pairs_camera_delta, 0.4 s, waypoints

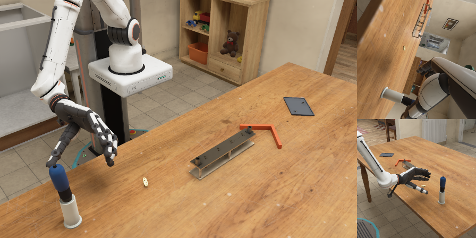R -273 116 892, 4 81 -58, 100 -4 1, 136, tips 22 -16 175, 30 149 177, 6 149 178, -18 150 173, -39 142 148. Base. Camera 717, 1 -84 -55

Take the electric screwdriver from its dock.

position x=-30 y=+16 z=-26 rotation rx=-10.7 ry=-0.4 rz=+11.3 thumb thumb_x=+0 thumb_y=+1 thumb_z=+0 index index_x=+0 index_y=-1 index_z=+0 middle middle_x=+0 middle_y=+0 middle_z=+0 little little_x=-1 little_y=+4 little_z=-3 | base forward=+0 left=+0 turn_left=+0.0
